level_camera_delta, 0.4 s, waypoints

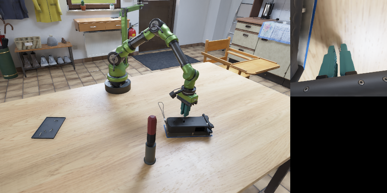R 223 558 771, 2 100 2, -57 0 82, 12. Camera 584, 2 52 86, 100 -3 0

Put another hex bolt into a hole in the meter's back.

R503493501502558493500
